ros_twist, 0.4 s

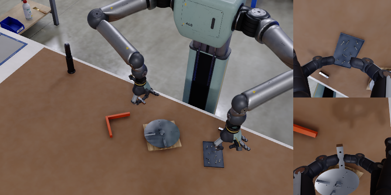R 388 -166 91, -9 3 -100, -94 33 10, 6, tips 0 -15 129, 23 87 141, 0 9 130, -23 90 140. L 482 331 132, 0 0 -100, 64 -77 0, 27, tips 0 23 129, 23 -98 133, 0 -21 131, -23 -103 129. Base. Camera 1501 452 1477, -60 -32 -73, -49 87 2

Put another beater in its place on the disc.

right_twist: {linear: {x: 0.053, y: 0.197, z: 0.000}, angular: {x: 0.01, y: 0.01, z: -0.85}}
right_gripper: {position: 0.000}
right_thumb: {thumb_x: 0.000, thumb_y: 0.000, thumb_z: 0.000}
right_index: {index_x: 0.000, index_y: 0.000, index_z: 0.000}
right_middle: {middle_x: 0.000, middle_y: 0.000, middle_z: 0.000}
right_ring: {ring_x: 0.000, ring_y: 0.000, ring_z: 0.000}
left_twist: {linear: {x: 0.000, y: 0.000, z: 0.000}, angular: {x: 0.00, y: 0.00, z: 0.00}}
left_gripper: {position: 0.026}
left_thumb: {thumb_x: 0.000, thumb_y: 0.000, thumb_z: 0.000}
left_index: {index_x: 0.000, index_y: 0.000, index_z: 0.000}
left_middle: {middle_x: 0.000, middle_y: 0.000, middle_z: 0.000}
left_ring: {ring_x: 0.000, ring_y: 0.000, ring_z: 0.000}
cmd_vel: {linear: {x: 0.000, y: 0.000}, angular: {z: 0.000}}
